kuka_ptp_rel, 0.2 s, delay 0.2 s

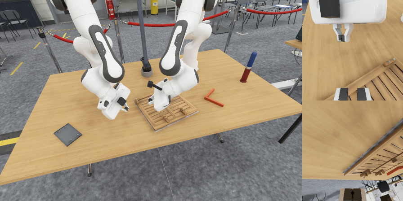R joints -15 12 28 145 78 27 -107, 502 -226 866, 16 57 -81, -75 60 28, 2. L joints 26 30 10 115 79 48 45, 514 -82 899, -21 -80 -56, -97 26 -1, 12. Camera 1155 -205 1467, -74 14 -65, 23 97 -5

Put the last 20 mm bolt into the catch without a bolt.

R: PTP_REL {A1 1.46, A2 1.75, A3 1.91, A4 -2.03, A5 6.78, A6 0.45, A7 -13.47}
R: GRIP(0.2)
